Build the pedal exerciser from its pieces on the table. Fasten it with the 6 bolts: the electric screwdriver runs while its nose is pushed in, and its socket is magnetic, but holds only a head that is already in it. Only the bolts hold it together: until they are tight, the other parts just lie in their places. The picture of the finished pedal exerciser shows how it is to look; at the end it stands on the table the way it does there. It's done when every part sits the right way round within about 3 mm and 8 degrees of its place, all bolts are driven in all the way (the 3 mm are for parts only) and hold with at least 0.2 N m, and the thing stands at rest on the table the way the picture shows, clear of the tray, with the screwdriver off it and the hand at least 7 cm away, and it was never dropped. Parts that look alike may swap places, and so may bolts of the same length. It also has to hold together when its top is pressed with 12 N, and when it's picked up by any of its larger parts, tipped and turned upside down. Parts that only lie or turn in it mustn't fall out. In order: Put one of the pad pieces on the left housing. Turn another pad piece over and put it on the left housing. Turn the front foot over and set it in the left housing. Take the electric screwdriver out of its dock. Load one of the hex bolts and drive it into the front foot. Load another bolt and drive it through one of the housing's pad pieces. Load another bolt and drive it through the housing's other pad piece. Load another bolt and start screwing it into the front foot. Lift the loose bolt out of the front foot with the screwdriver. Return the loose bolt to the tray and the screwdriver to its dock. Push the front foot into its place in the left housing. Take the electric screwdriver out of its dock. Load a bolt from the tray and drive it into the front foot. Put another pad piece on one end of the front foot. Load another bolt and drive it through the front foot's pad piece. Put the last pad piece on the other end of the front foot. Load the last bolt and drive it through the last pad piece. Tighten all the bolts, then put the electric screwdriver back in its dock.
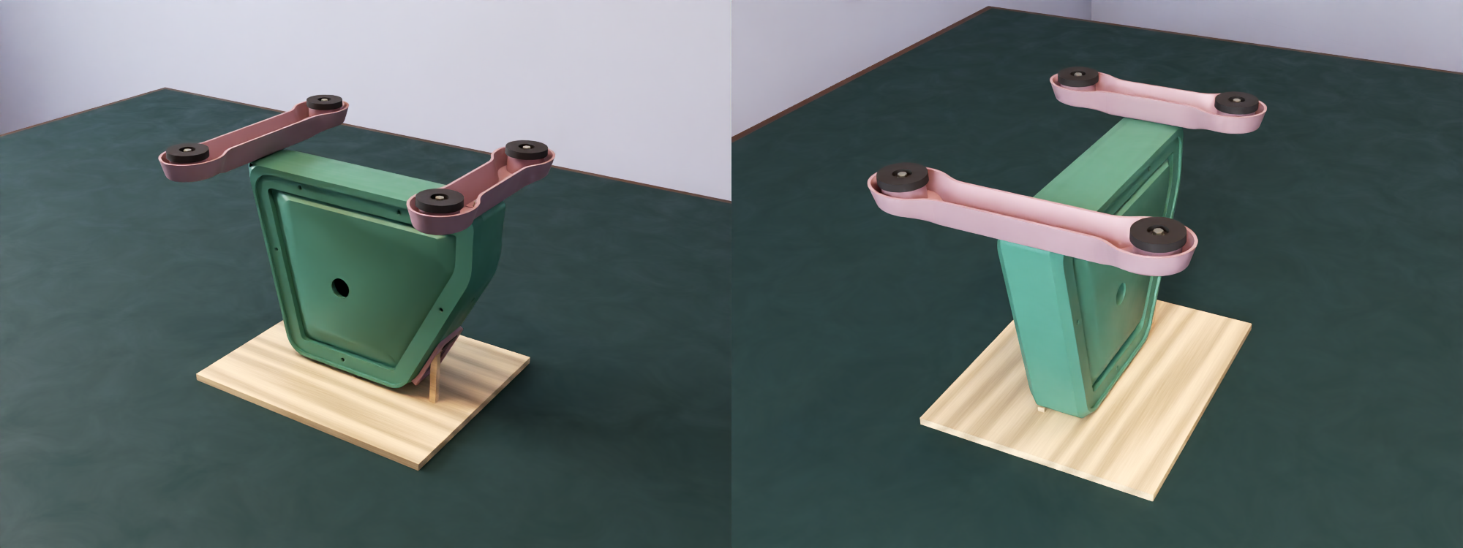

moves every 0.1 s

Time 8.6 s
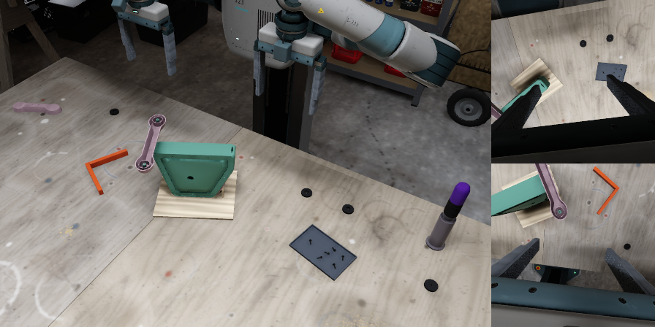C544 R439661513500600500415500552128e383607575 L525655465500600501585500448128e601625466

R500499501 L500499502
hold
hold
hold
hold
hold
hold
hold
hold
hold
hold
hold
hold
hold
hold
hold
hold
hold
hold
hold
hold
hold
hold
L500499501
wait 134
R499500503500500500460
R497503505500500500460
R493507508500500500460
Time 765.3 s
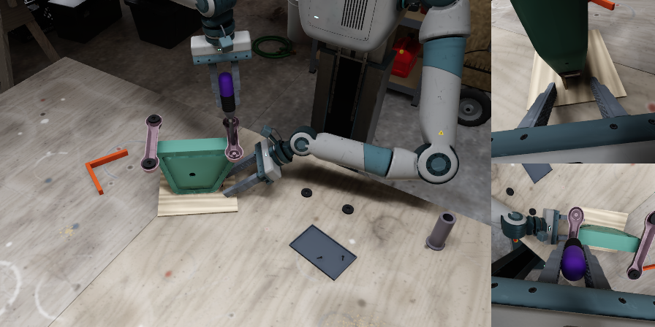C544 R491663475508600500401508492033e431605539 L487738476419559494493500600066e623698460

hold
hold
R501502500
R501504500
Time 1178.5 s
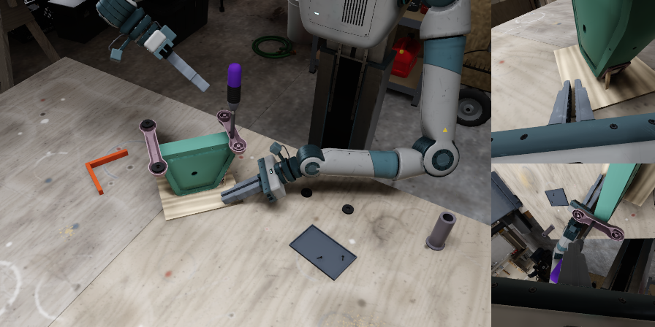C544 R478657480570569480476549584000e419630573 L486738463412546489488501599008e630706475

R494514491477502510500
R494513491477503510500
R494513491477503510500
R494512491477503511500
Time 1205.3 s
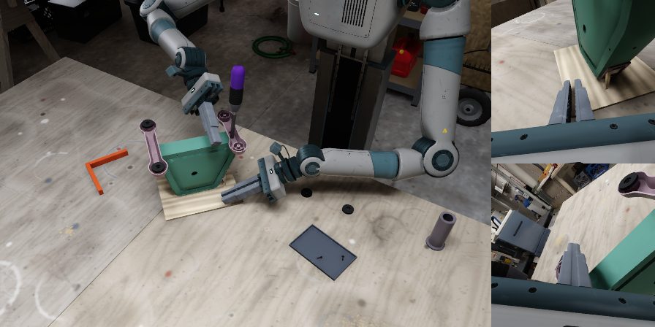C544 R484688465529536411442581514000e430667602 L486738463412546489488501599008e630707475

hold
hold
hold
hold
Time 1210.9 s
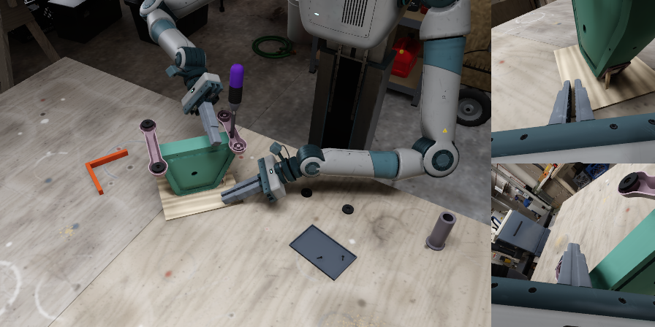C544 R484688465529536411442581514000e430667602 L486738463412546489488501599008e630707475

hold
hold
hold
hold
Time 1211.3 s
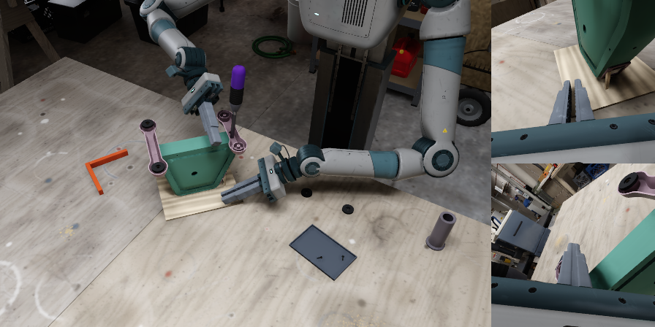C544 R484688465529536411442581514000e430667602 L486738463412546489488501599008e630707475

hold
hold
hold
hold
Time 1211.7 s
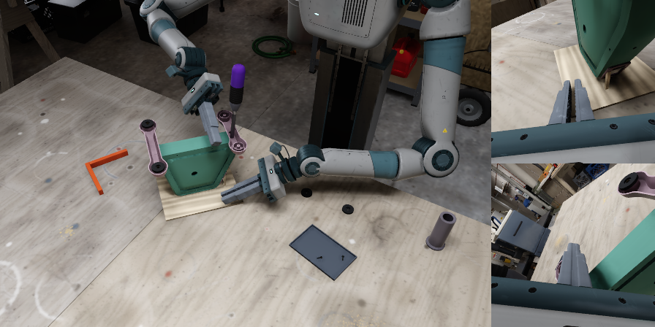C544 R484688465529536411442581514000e430667602 L486738463412546489488501599008e630707475

hold
hold
hold
hold
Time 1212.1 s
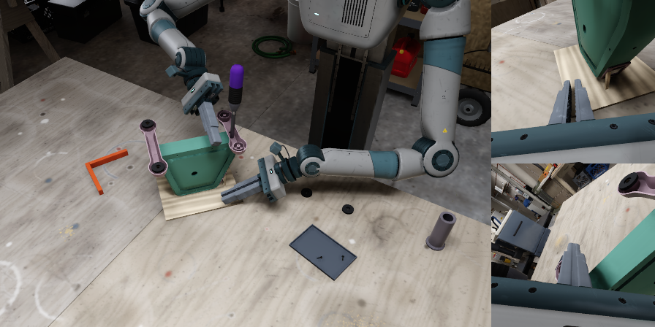C544 R484688465530536411442581514000e430667602 L486738463412546489488501599008e630707475

hold
hold
hold
hold
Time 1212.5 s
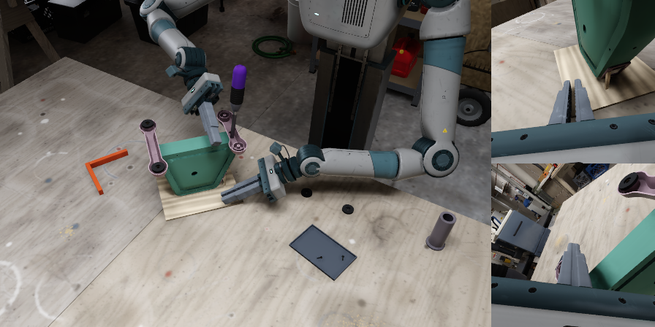C544 R484688465530536411442581514000e430667602 L486738463412546489488501599008e630707475

hold
hold
hold
hold
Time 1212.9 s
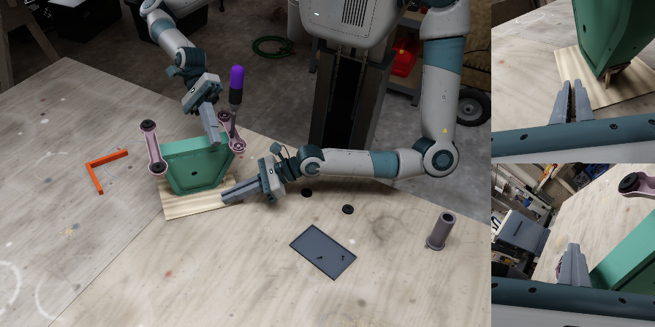C544 R484688465529536411442581514000e430667602 L486738463412546489488501599008e630707475

hold
hold
hold
hold
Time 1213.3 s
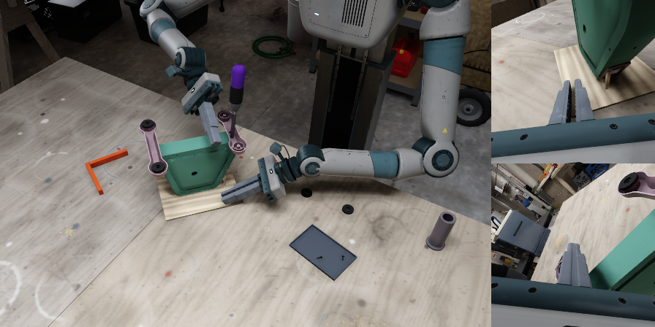C544 R484688465529536411442581514000e430667602 L486738463412546489488501599008e630707475

hold
hold
hold
hold
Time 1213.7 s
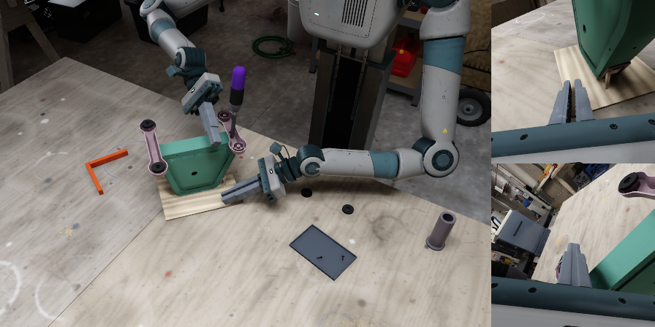C544 R484688465529536411442581514000e430667602 L486738463412546489488501599008e630707475

hold
hold
hold
hold
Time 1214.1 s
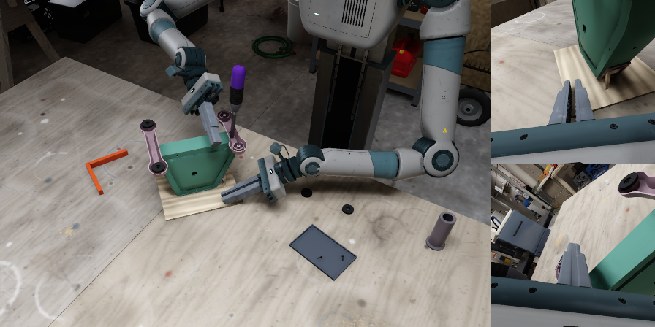C544 R484688465529536411442581514000e430667602 L486738463412546489488501599008e630707475

hold
hold
hold
hold
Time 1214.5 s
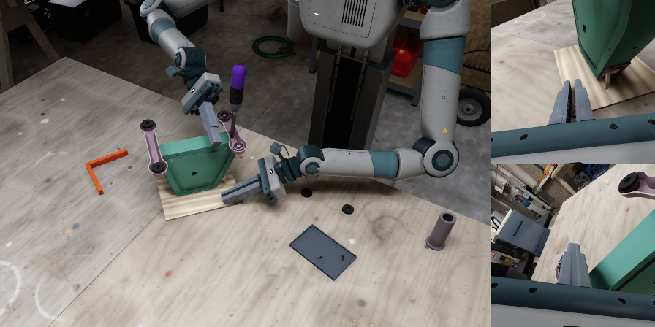C544 R484688465530536411442581514000e430667602 L486738463412546489488501599008e630707475

hold
hold
hold
hold
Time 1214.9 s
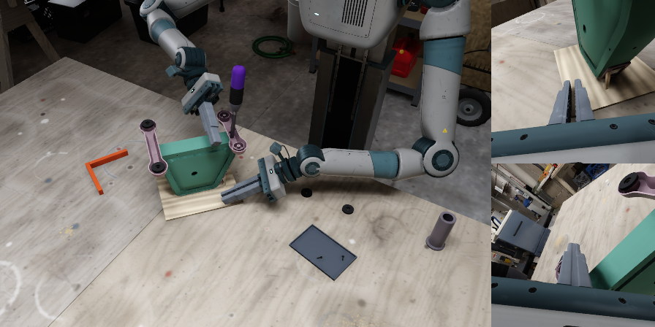C544 R484688465529536411442581514000e430667602 L486738463412546489488501599008e630707475

hold
hold
hold
hold
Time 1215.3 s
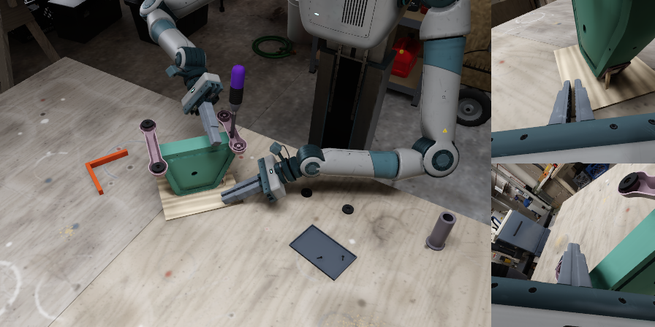C544 R484688465529536411442581514000e430667602 L486738463412546489488501599008e630707475

hold
hold
hold
hold
